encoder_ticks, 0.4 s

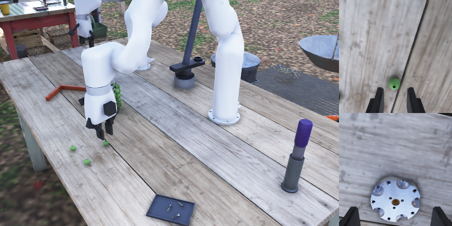R joints 25 -74 -89 134 -78 80 -33, 189 -718 58, 0 0 -100, 20 -98 0, 85. L joints 49 20 -37 126 19 40 -76, 526 226 63, -1 0 -100, -97 -25 1, 30. Camera 860 1068 644, -50 -70 -51, -81 59 0
2337,1201,1039,3577,1164,2960,1678,85,2605,2281,1628,3476,2264,2501,1179,30

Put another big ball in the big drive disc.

2337,1201,1039,3576,1164,2960,1678,85,2598,2285,1636,3483,2275,2487,1172,30
